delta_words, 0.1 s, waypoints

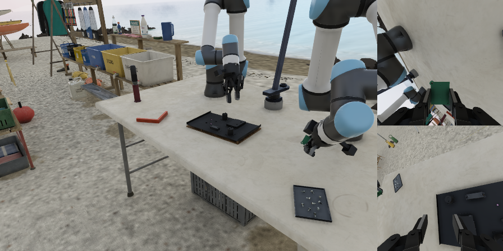R 177 414 1201, -3 80 -60, -58 48 66, 47. L 377 447 805, 3 62 78, -59 64 -49, 32. Camera 590, -2 41 91, 100 6 0

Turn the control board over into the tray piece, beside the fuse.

R right 20 up 10 tipnear 6 ccw 11 tipleft 9 L left 20 up 10 away 50 tipaway 9 ccw 1 tipright 1 close 10
